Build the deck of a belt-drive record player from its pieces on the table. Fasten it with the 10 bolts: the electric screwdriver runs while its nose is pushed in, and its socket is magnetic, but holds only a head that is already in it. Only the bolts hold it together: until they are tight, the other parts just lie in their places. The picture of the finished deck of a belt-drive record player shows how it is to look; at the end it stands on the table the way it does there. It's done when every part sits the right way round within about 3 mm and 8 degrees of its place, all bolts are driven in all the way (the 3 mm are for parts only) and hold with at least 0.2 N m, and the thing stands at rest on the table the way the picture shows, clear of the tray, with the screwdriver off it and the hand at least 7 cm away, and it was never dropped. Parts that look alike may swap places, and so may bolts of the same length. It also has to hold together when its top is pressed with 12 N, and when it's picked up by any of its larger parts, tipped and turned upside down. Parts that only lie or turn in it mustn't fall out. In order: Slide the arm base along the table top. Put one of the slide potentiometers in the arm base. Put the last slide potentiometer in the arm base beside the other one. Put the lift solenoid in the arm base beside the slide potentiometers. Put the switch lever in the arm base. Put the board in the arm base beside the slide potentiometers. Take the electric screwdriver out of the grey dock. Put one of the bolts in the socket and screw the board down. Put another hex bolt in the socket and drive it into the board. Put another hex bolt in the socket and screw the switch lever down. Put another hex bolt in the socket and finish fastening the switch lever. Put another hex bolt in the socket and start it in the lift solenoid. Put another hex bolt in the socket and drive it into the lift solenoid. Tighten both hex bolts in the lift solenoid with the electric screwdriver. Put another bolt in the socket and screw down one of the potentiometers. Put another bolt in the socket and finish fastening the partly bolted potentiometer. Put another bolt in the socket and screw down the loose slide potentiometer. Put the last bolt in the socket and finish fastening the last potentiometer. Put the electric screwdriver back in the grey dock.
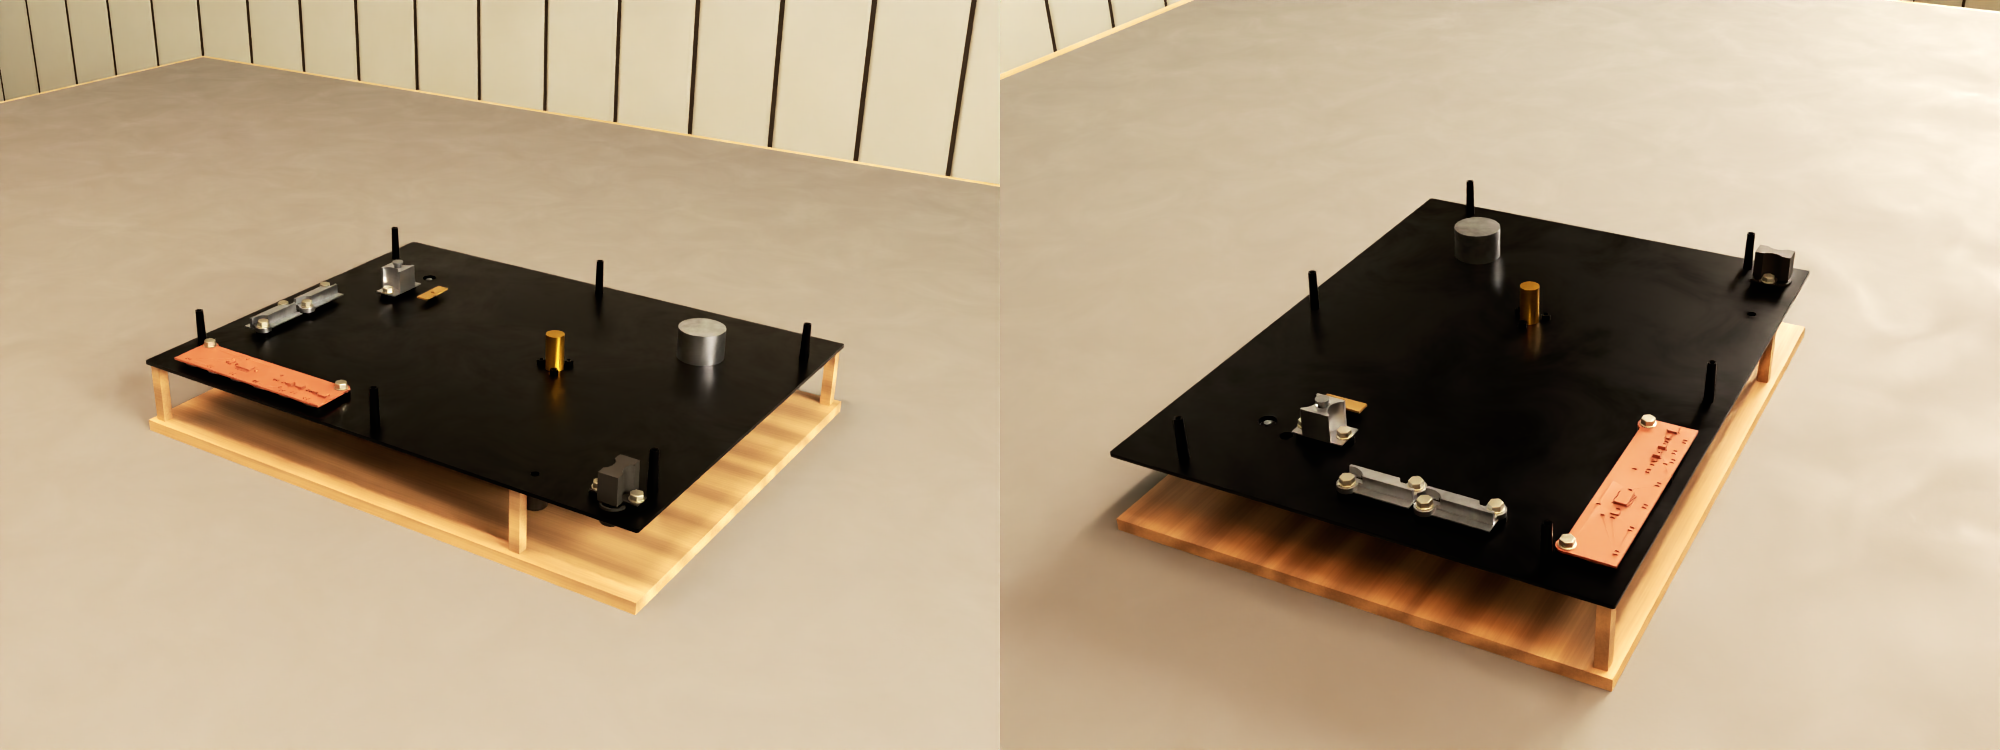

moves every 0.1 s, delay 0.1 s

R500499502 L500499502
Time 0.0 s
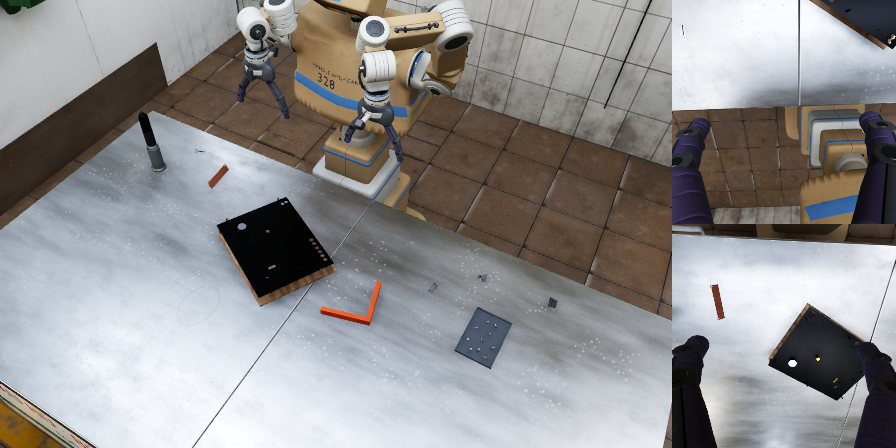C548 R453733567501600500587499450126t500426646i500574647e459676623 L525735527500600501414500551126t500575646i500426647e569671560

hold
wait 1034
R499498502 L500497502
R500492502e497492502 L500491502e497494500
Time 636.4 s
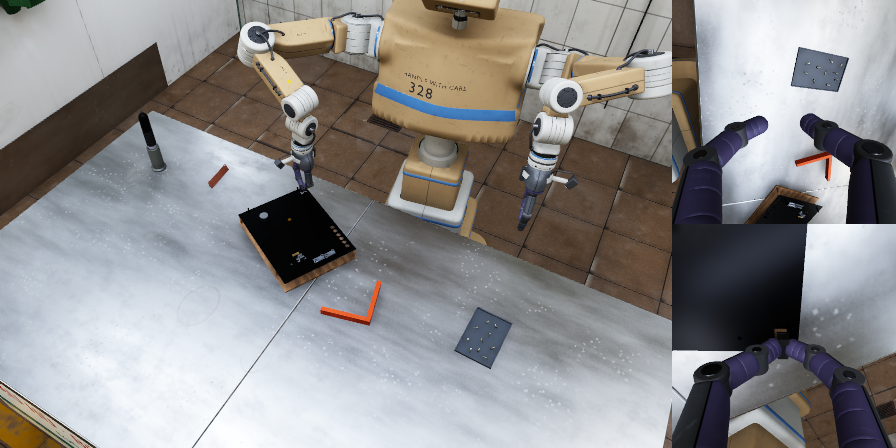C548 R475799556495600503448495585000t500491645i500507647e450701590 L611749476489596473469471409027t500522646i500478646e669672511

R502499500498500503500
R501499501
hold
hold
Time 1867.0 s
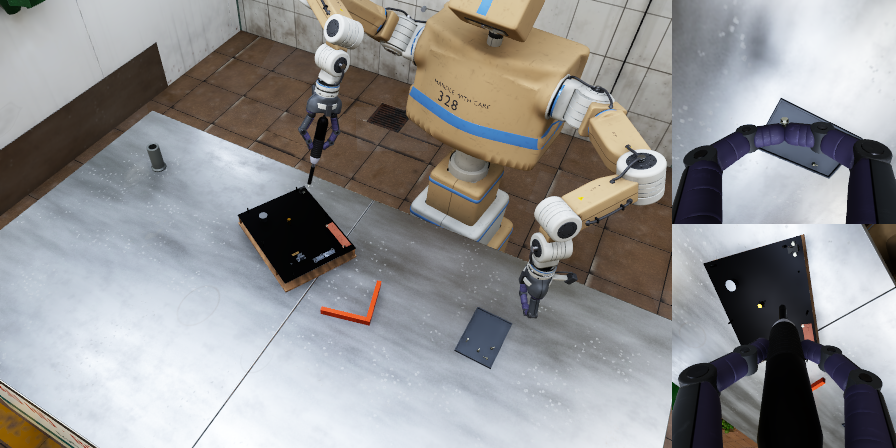C548 R490750541485596477592522532022t500481645i500520646e487673604 L622791444500600500501500400000t500507630i500494631e669704472

B501489575
B501490572
B501491564
B501492554
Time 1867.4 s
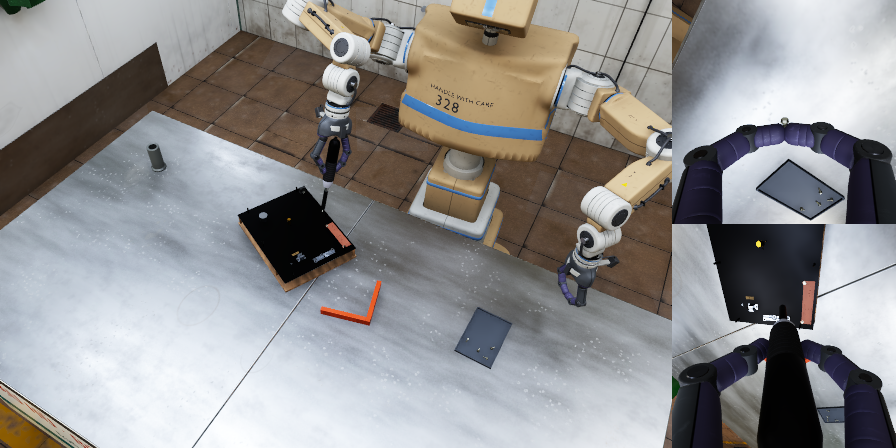C548 R499750519490596474583522551022t500481645i500520646e482673581 L649791453500600500523500403000t500507630i500494631e688704490

B501494542
B500496531
B500498516
hold
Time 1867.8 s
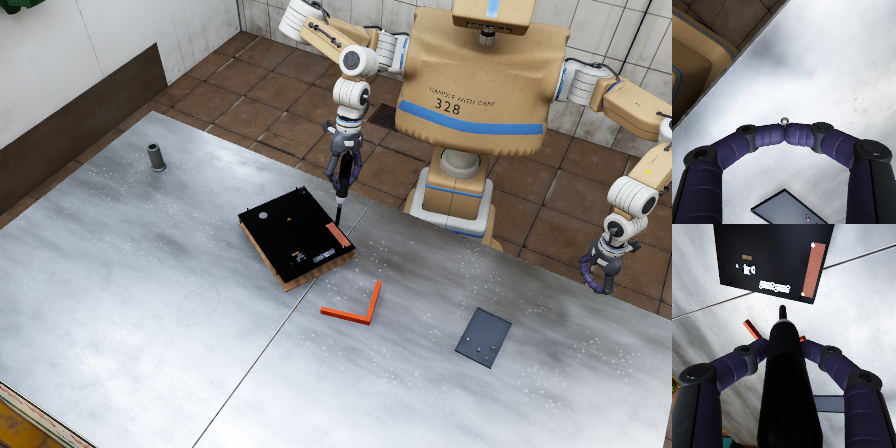C548 R506750508493596474576522561022t500481645i500520646e482673570 L662791460499600500534500406000t500507630i500494631e695704499

hold
hold
hold
hold
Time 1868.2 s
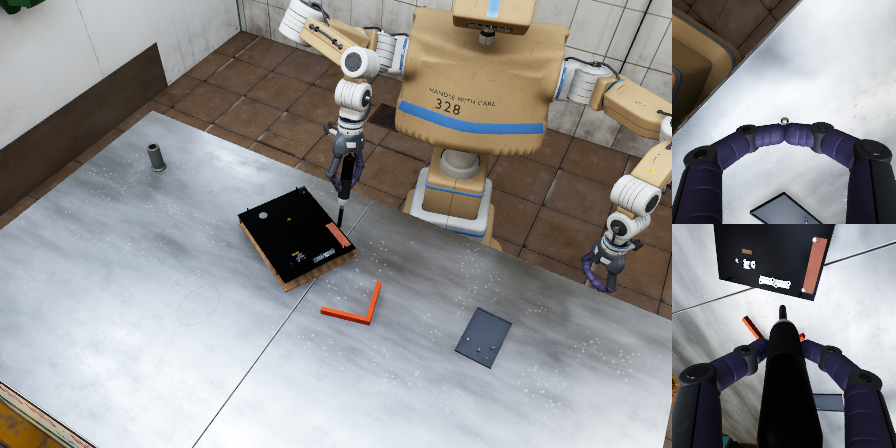C548 R506750508493596473576522561022t500481645i500520646e482673570 L662791460500600500534500406000t500507630i500494631e695704499

hold
hold
hold
hold
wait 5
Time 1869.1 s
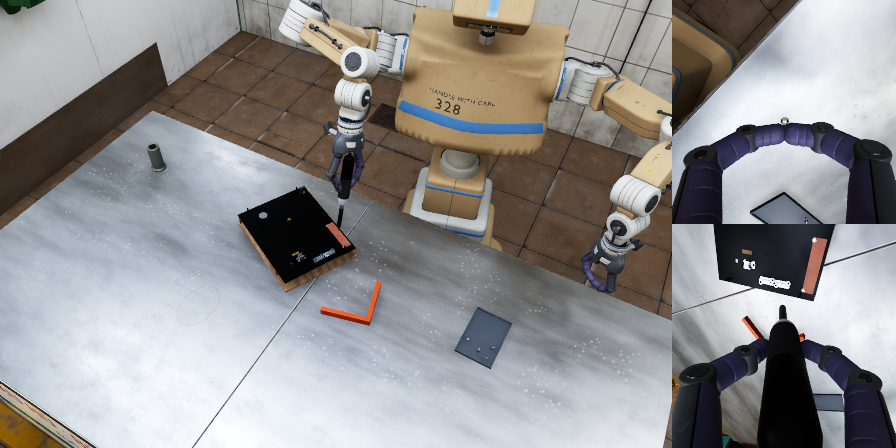C548 R506750508493596473576522561022t500481645i500520646e482673570 L662791460500600500534500406000t500507630i500494631e695704499

hold
hold
hold
hold
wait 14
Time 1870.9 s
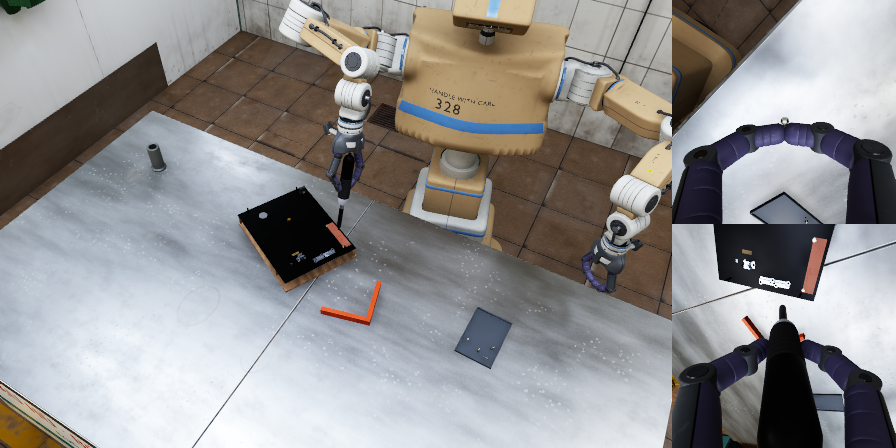C548 R506750508493596473576522561022t500481645i500520646e482673570 L662791460500600500534500406000t500507630i500494631e695704499

hold
hold
hold
hold
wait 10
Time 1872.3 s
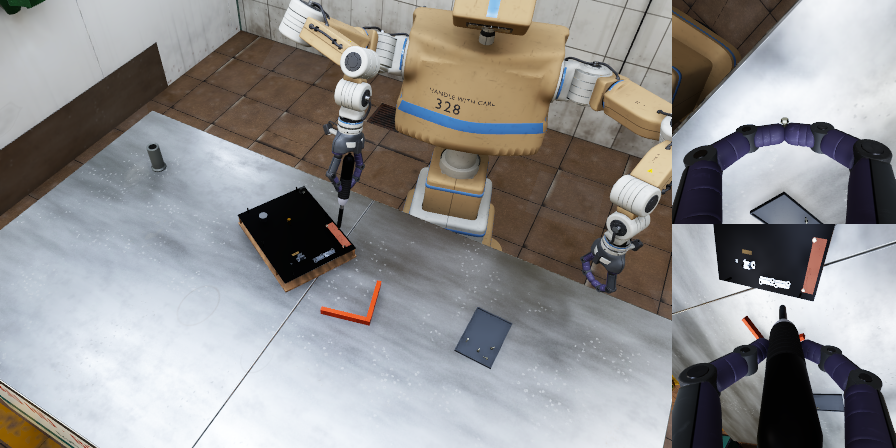C548 R506750508493596473576522561022t500481645i500520646e482673570 L662791460500600500534500406000t500507630i500494631e695704499

hold
hold
hold
hold
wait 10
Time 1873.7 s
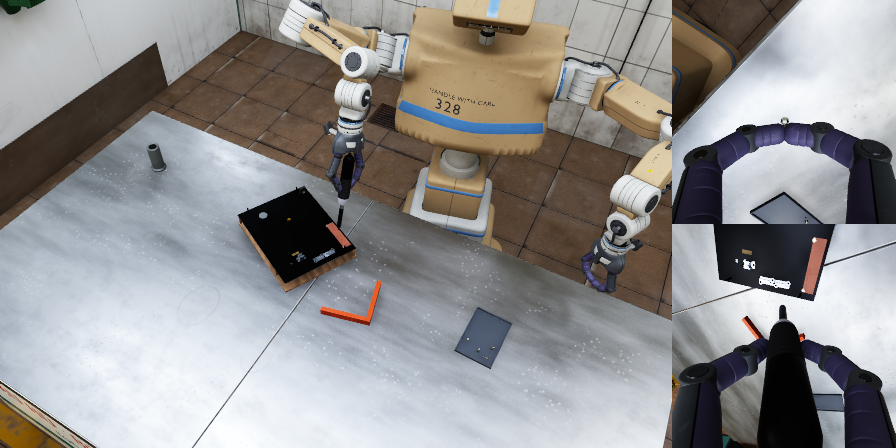C548 R506750508493596473576522561022t500481645i500520646e482673570 L662791460500600500534500406000t500507630i500494631e695704499

hold
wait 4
R497500500500504499500
R490503496501511496500
R481506490503519494500
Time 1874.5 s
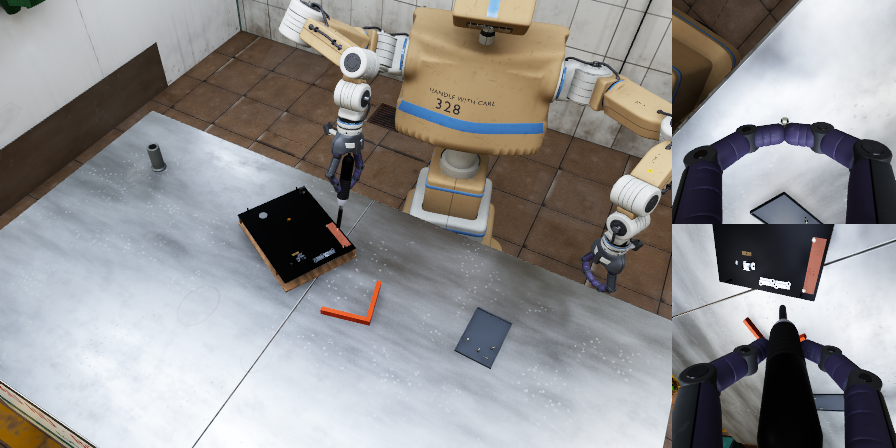C548 R504751507494596475581520555022t500481645i500520646e481674569 L662791460500600500534500406000t500507630i500494631e695704499

R473508486504526492500
R469511484504531491500
R468513484504533492500
R468514485505533493500
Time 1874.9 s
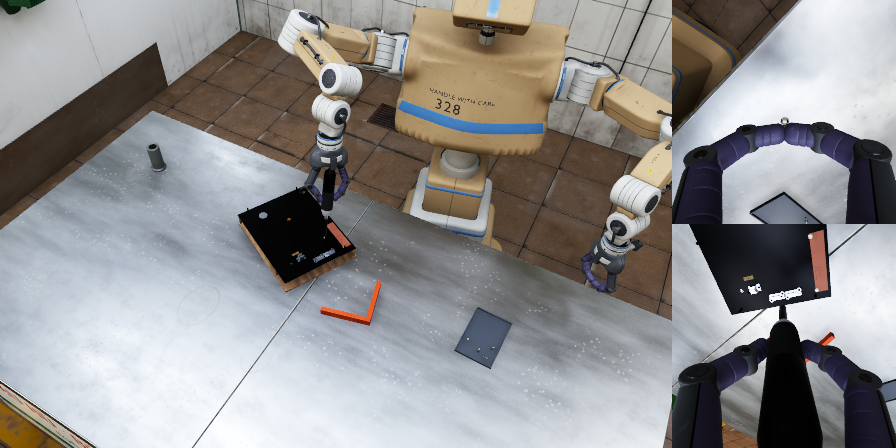C548 R492757501497599483598506516022t500481645i500520646e482680563 L662791460500600500534500406000t500507630i500494631e695704499

R469513485505533494500
R469513485505533495500
R471513485505531496500
R476513488504526497500e529518468
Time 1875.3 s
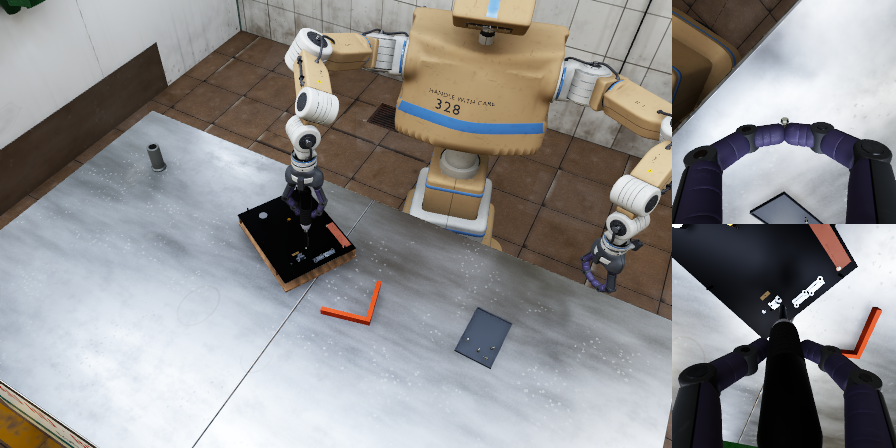C548 R479763494501600493595497469022t500481645i500520646e489687551 L662791460500600500534500406000t500507630i500494631e695704499

R487511493502515499500
R495508498500506500500
hold
hold
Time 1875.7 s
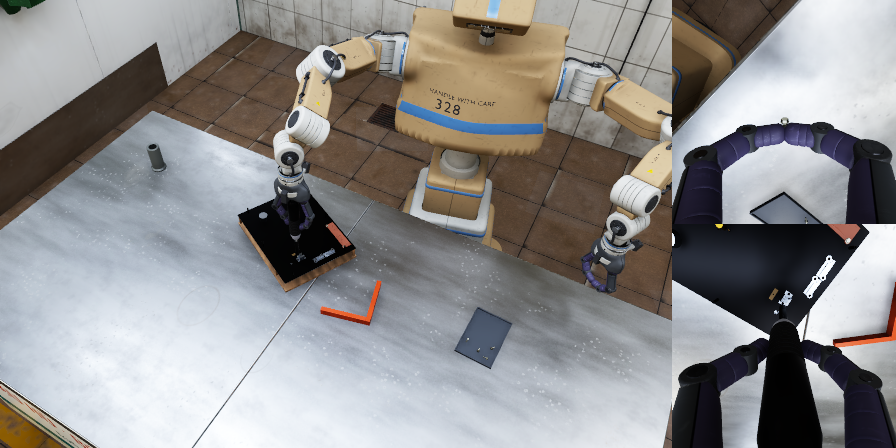C548 R476767492501600495590496456022t500481645i500520646e492691546 L662791460500600500534500406000t500507630i500494631e695704499

hold
hold
hold
hold
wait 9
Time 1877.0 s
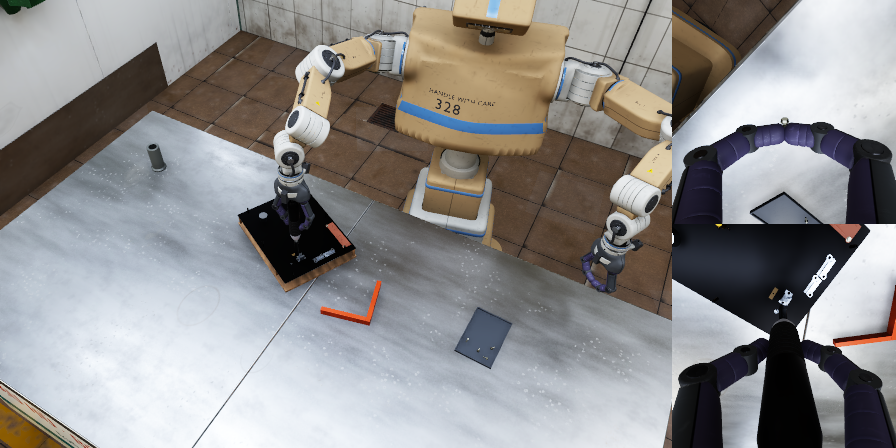C548 R476767492501600494590496456022t500481645i500520646e492691547 L662791460500600500534500406000t500507630i500494631e695704499

hold
hold
hold
hold
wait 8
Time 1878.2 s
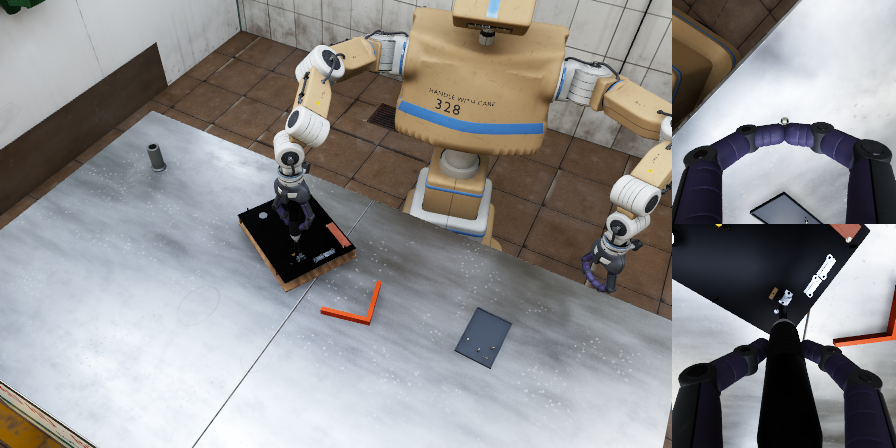C548 R476767492501600494590496456022t500481645i500520646e492691547 L662791460500600500534500406000t500507630i500494631e695704499

hold
hold
hold
hold
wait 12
